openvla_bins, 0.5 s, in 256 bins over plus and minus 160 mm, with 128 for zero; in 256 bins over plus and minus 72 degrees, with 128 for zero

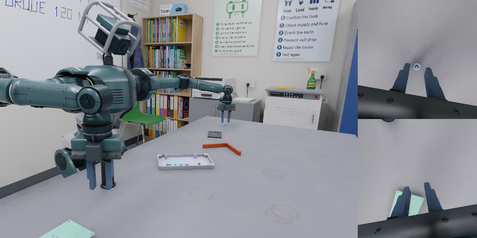R -190 158 579, -2 97 23, 100 1 3, 28. L 314 11 1597, -2 98 22, 100 1 4, 30. Base. Camera 379, 2 -98 -22

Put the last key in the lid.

86 137 60 127 170 137 66 128 128 128 128 128 128 70 128 128 128
